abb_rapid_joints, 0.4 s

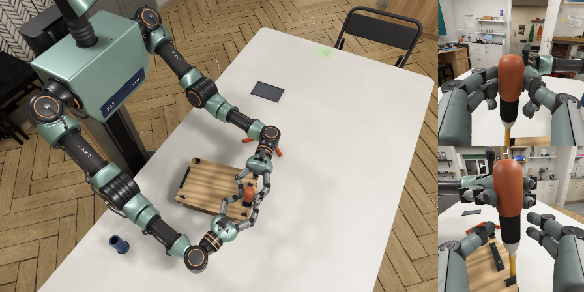R joints 48 9 36 96 -86 -6, 683 -105 206, 19 98 -2, 98 -19 1, 43, tips 0 -31 145, 12 30 147, -12 29 146. L joints 50 -10 38 87 -74 -2, 682 -94 249, 15 -99 4, -99 -15 0, 27, tips 0 22 144, 12 -22 146, -12 -22 146. Torso joints 671. Base. Camera 831 -444 1088, -32 46 -83, 86 51 -5
T_ROB_R: MoveAbsJ [48.1,9.4,36.3,95.6,-86.3,-5.8], vmax, fine, tool0;
T_ROB_R: g_MoveTo 43.4;
T_ROB_R: Set_thumb [0.0,-31.0,145.1];
T_ROB_R: Set_index [11.5,29.6,146.7];
T_ROB_R: Set_middle [-11.5,29.4,146.5];
T_ROB_L: MoveAbsJ [50.0,-9.8,38.0,86.8,-73.6,-2.3], vmax, fine, tool0;
T_ROB_L: g_MoveTo 27.0;
T_ROB_L: Set_thumb [0.0,21.7,144.2];
T_ROB_L: Set_index [11.5,-22.5,146.0];
T_ROB_L: Set_middle [-11.5,-22.4,146.0];
Set_torso [671.2];
Set_base [0.0,0.0,0.0];

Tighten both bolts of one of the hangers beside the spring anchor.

T_ROB_R: MoveAbsJ [48.0,9.4,36.7,95.6,-86.3,-5.6], vmax, fine, tool0;
T_ROB_R: g_MoveTo 43.9;
T_ROB_R: Set_thumb [0.0,-31.6,145.0];
T_ROB_R: Set_index [11.5,29.8,146.6];
T_ROB_R: Set_middle [-11.5,29.6,146.4];
T_ROB_L: MoveAbsJ [49.6,-9.9,39.2,86.5,-73.7,-1.6], vmax, fine, tool0;
T_ROB_L: g_MoveTo 12.5;
T_ROB_L: Set_thumb [0.0,-9.3,129.2];
T_ROB_L: Set_index [11.5,4.1,135.4];
T_ROB_L: Set_middle [-11.5,4.1,135.6];
Set_base [0.0,0.1,0.0];
